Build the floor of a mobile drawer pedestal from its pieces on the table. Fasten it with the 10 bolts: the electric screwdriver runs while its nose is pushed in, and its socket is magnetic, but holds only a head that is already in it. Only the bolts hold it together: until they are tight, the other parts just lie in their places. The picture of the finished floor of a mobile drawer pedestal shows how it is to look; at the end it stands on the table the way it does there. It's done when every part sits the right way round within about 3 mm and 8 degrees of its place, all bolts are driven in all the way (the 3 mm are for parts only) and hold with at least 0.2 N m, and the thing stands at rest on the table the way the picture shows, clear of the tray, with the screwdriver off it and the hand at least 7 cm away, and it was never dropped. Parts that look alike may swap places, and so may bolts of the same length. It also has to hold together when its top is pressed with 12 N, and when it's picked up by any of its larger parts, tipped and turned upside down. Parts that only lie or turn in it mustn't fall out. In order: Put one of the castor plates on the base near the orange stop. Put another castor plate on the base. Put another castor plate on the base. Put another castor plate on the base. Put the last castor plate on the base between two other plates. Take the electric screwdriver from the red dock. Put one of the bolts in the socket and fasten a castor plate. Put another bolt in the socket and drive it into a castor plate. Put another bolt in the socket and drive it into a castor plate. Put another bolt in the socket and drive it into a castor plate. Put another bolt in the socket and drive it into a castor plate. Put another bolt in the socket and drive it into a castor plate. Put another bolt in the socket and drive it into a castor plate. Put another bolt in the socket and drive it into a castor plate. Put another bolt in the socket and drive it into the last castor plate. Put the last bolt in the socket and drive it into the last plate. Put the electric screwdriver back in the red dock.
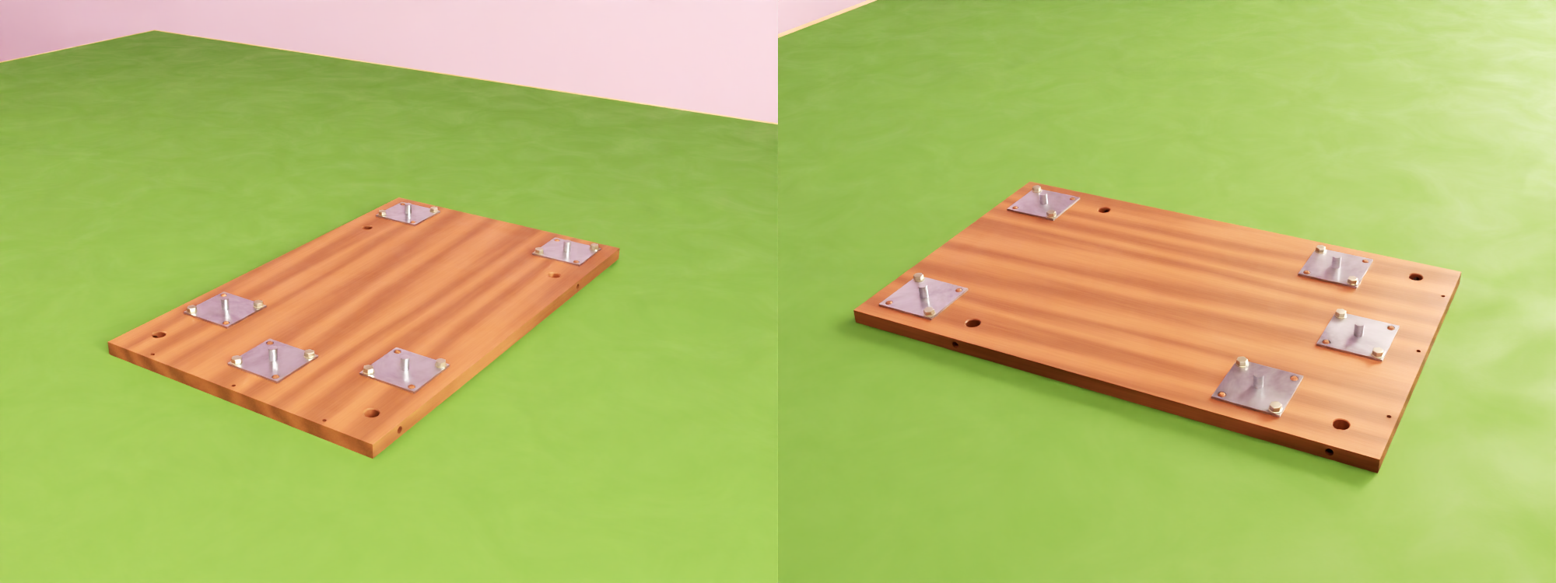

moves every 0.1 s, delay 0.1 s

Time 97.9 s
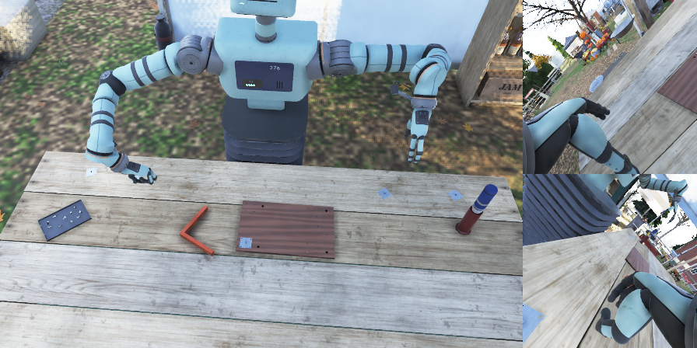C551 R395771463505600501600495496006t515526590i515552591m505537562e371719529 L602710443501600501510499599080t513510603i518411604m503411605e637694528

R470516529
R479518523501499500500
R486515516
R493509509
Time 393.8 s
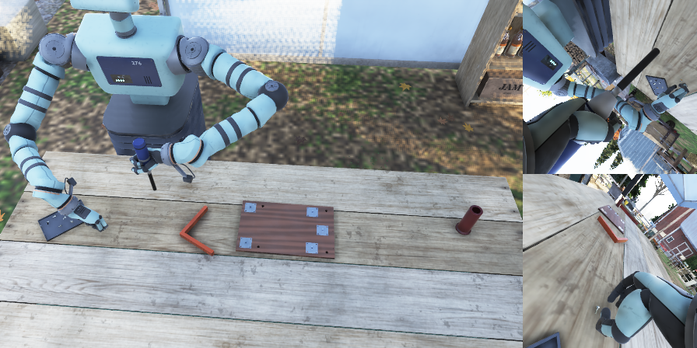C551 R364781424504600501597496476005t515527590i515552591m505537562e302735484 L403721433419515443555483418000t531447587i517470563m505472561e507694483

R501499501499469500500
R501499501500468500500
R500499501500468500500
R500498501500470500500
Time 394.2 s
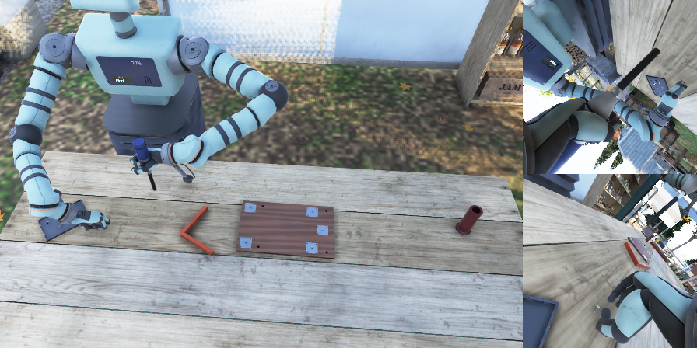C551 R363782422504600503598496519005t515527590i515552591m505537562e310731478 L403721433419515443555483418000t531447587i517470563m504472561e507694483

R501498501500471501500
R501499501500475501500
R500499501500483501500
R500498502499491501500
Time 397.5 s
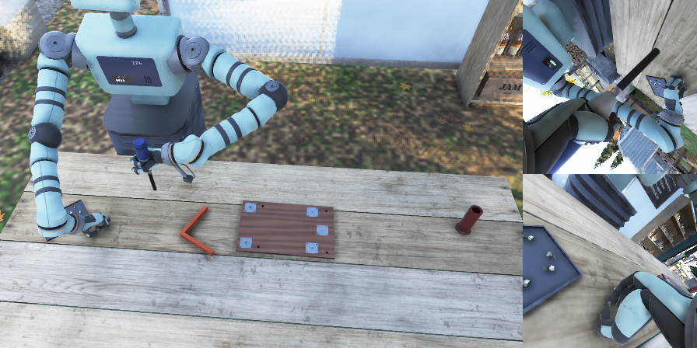C551 R363787422501600504574496567005t515526590i515552591m505537562e330724471 L403721433419515443555483418000t531447587i517470563m504472561e507694483

Rt500503500i500495500
Rt500502500i500495500 Lm501491485
Rt500502500 L499498501
Rt500503500i500496500
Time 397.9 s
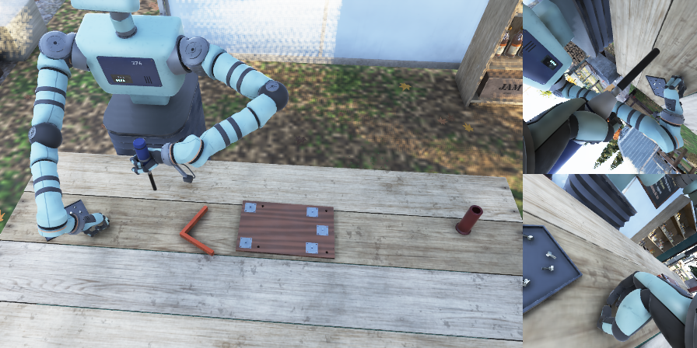C551 R363787422501600504574496567000t515530590i516547591m505537562e330724471 L403721433419515443555483418000t531447587i517470563m505472561e507694483

Rt500499500i500500501
Rt500501499i500498499m500500499
Rt500502499m500500497
R498498503t500501500i500501500
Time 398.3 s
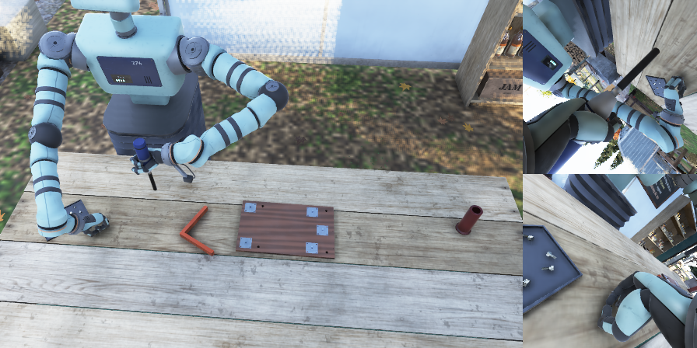C551 R363787422501600504574496567000t515531590i516545591m505537561e330724471 L403721433419515443555483418000t531447587i517470563m505472561e507694483

Ri499503501m500500502
Rm500500502
Lm500491484
Ri500502501m500500501
hold
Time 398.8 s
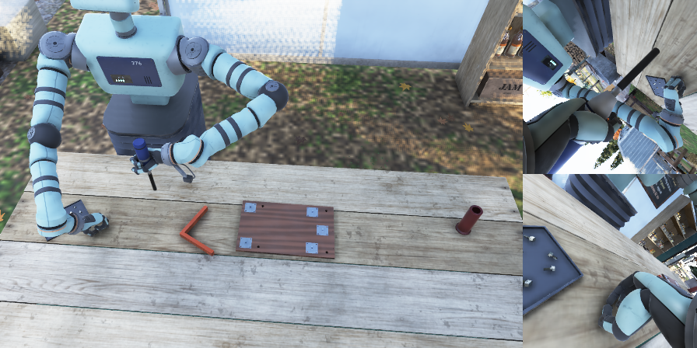C551 R362787422501600504574496567000t515532590i516547591m505537562e329725471 L403721433419515443555483418000t531447587i517470563m505472561e507694483

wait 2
Rt500503500i500498501
Rt500504500i500496500
Rt500504500i500496500
Rt500500499i500499499
Rt500500499m500500498
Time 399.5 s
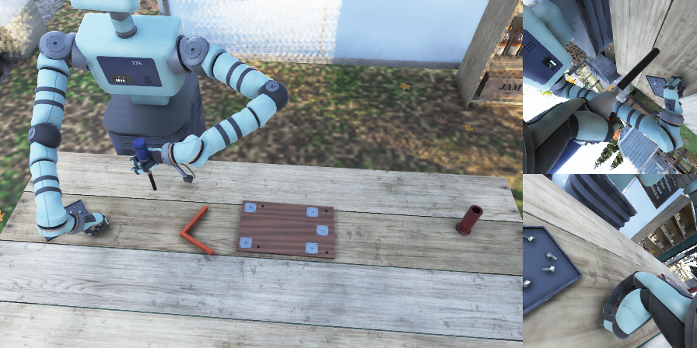C551 R362787422501600504574496567000t514534591i516545592m505536562e329725471 L403721433419515443555483418000t531447587i517470563m505472561e507694483

hold
Rt500501500i500499500m500500497
Lm500491485
hold
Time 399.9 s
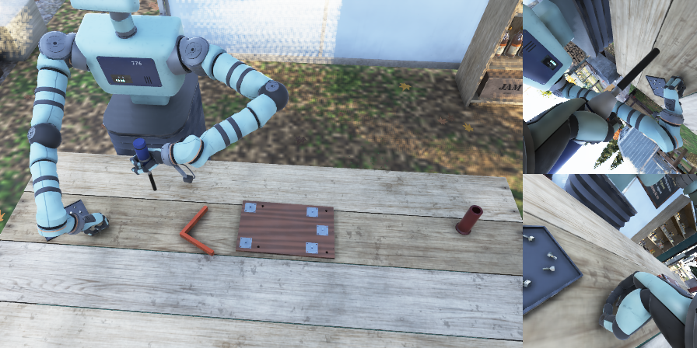C551 R362787422501600504574496567000t514534590i516545591m505537560e329725471 L403721433419515443555483418000t531447587i517470563m505472561e507694483

Rm500500499
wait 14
Rt500502499i500498499m500500499
R499497503499500499500t501502499
R498496503498500498500m500500498
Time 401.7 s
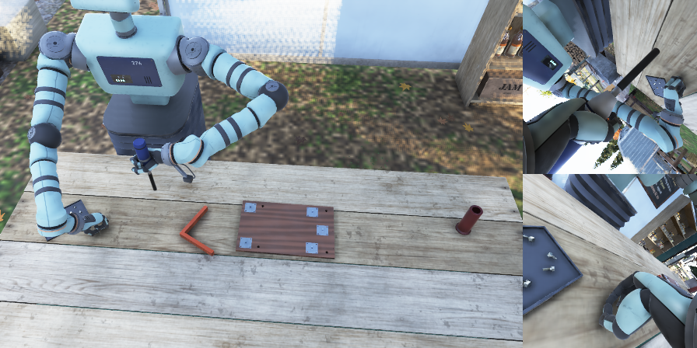C551 R362787422501600504574496567000t514534590i516545591m506537559e329725471 L403721433419515443555483418000t531447587i517470563m505472561e507694483

R498494502496500496500
R498493502494500495500
R499492503493500493500
R499491504492500491500
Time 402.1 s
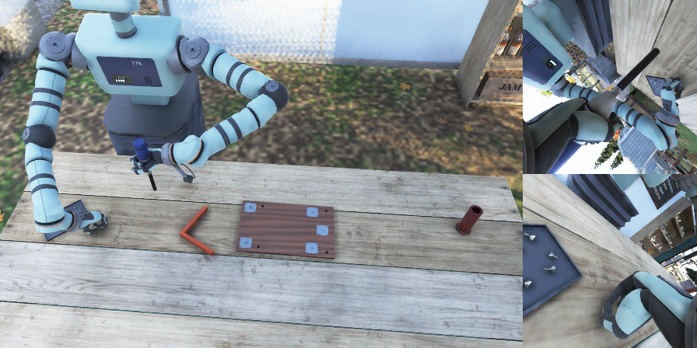C551 R362785422506600498574497567000t515534590i516545592m506537557e322728474 L403721433419515443555483418000t531447587i517470563m505472561e507694483

R499490504490500490500
R500489504489501489500
R502489504489502489500
R503489504491503491500t500502499
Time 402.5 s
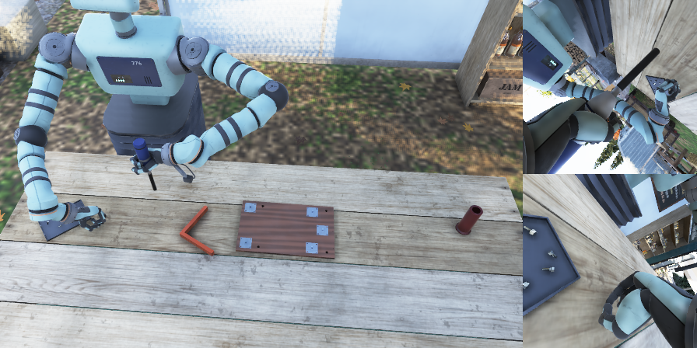C551 R363782422520596483574497568000t515534590i516545591m506537557e311734480 L403721433419515443555483418000t531447587i517470563m505472561e507694483

R505487504492506493500
R508486505493509494500
R510487506495511496500
R512488506497514497500
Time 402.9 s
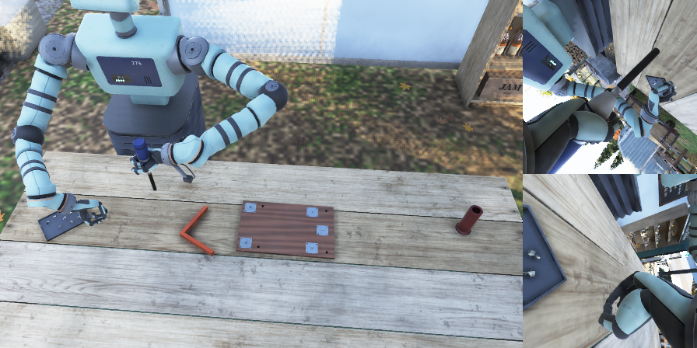C551 R366777423528591468579497561000t515534590i516545591m506537557e304739486 L403721433419515443555483418000t531447587i517470563m505472561e507694483

R515490506499516498500 Lm500491484
R516491506499516499500
R516492507497515499500
R516492508495515499500
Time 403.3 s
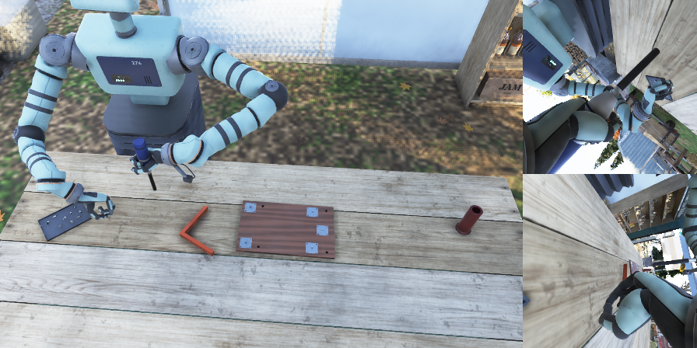C551 R372773426521589460591497541000t515534590i516545591m506537557e303743490 L403721433419515443555483418000t531447587i517470563m504472561e507694483

R516493508494514498500
R515495507493513498500
R514496507491512498500
R513496508490511498500
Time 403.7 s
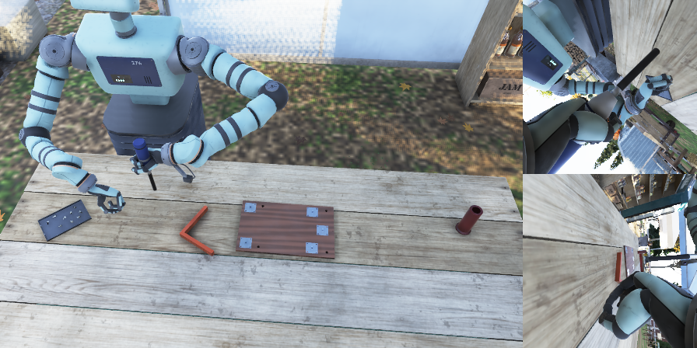C551 R379770428513585448598497520000t515534590i516545591m506537557e305748494 L403721433419515443555483418000t531447587i517470563m504472561e507694483

R511496508489510499500
R511495507488508499500
R513494506487507499500
R515495507486506500500
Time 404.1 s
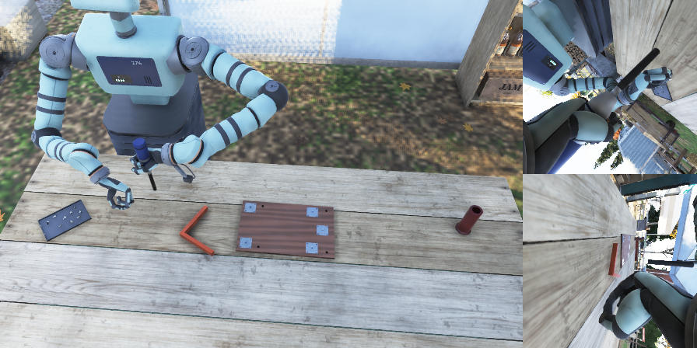C551 R385769431506575434600497506000t515534590i516545591m506537557e310755501 L403721433419515443555483418000t531447587i517470563m504472561e507694483

R516495508486505500500
R516495509485503500500i500498499
R516495508484502500500
R517495507483501501500
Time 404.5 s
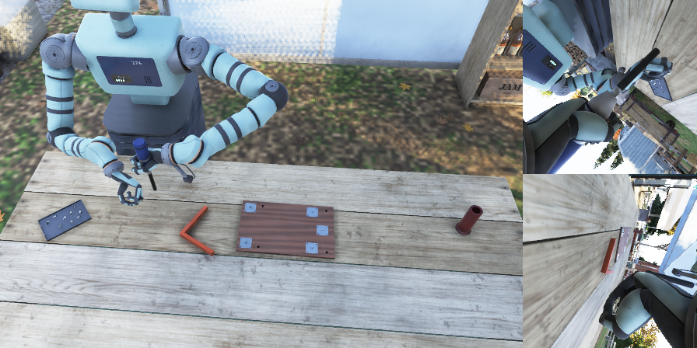C551 R392767433501559419600497499000t515535590i516544591m506537557e317762509 L403721433419515443555483418000t531447587i517470563m504472561e507694483

R517496507483500501500e508505509
R518497509484500500500e507504507
R519498509486500500500t500502499
R518496509488500501500
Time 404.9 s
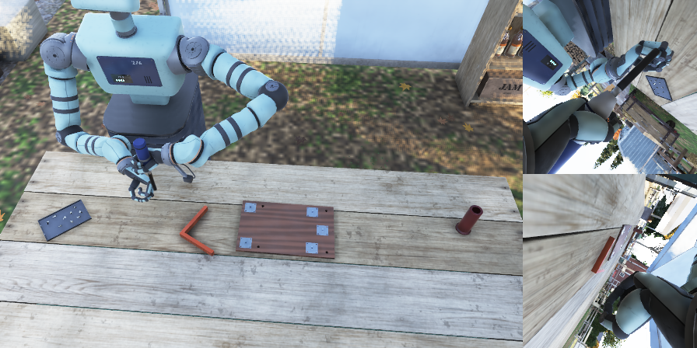C551 R400765435499537407600498498000t515535590i516544591m506537557e322765514 L403721433419515443555483418000t531447587i517470563m504472561e507694483

R517494508489500501500
R516493507492500500500
R514493506495500500500
R510493505497500500500
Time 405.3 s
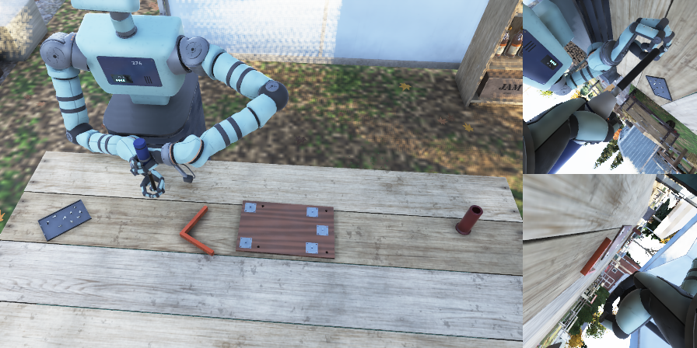C551 R408763438499522403600499499000t515535590i516544591m506537557e329767519 L403721433419515443555483418000t531447587i517470563m504472561e507694483

R506492503498500500500
R504492502
R501494501
R499496501
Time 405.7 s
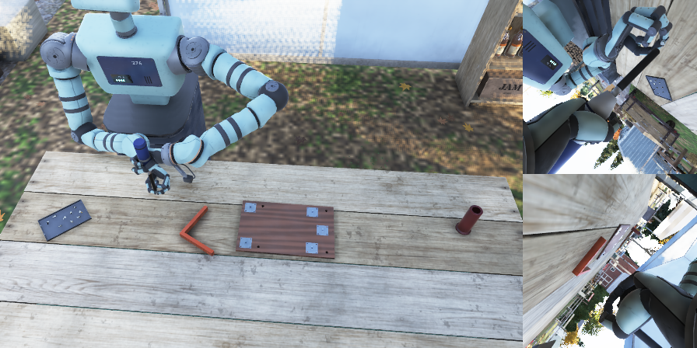C551 R412760439499519402600499499000t515535590i516544591m506537557e333767519 L403721433419515443555483418000t531447587i517470563m504472561e507694483

hold
hold
hold
hold
hold
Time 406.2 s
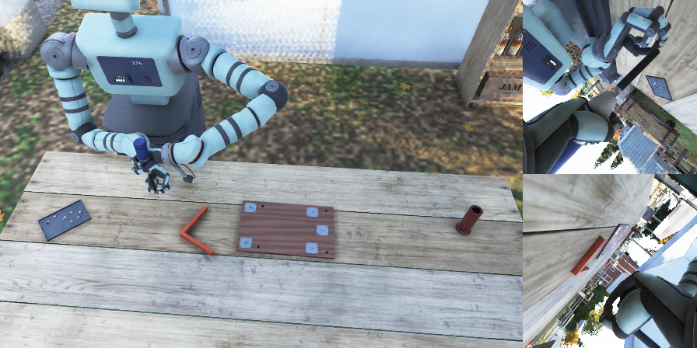C551 R412759439499519402600499499000t515535590i516544591m506537557e333767519 L403721433419515443555483418000t531447587i517470563m504472561e507694483

Rt500501500
hold
hold
Rm500500501
Lm501491485
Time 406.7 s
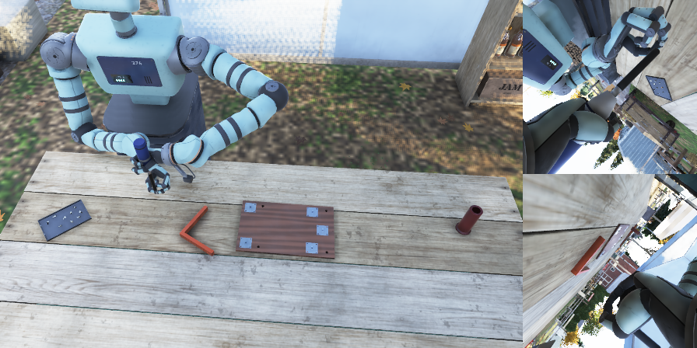C551 R412759439499519402600499499000t515535590i516544591m506537557e333767519 L403721433419515443555483418000t531447587i517470563m504472561e507694483

Ri500499500
hold
Rm500500501
hold
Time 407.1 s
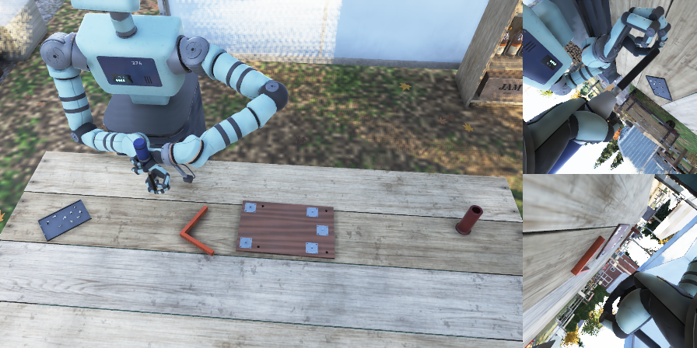C551 R412759439499519402600499499000t515535590i516544591m506536557e333767519 L403721433419515443555483418000t531447587i517470563m505472561e507694483

hold
hold
hold
hold
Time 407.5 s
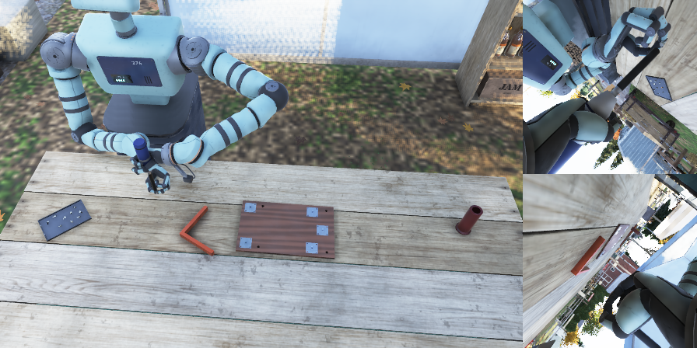C551 R412759439499519402600499499000t515535590i516544591m506536558e333767519 L403721433419515443555483418000t531447587i517470563m505472561e507694483

Lm500491484
hold
hold
hold
hold
hold
hold
hold
hold
hold
hold
Lm500491485
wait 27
Li500494479
Lm500491484
hold
hold
hold
hold
hold
hold
Li501494479
R499496501500502497500
R499493501499505493500
R499493501498506492500
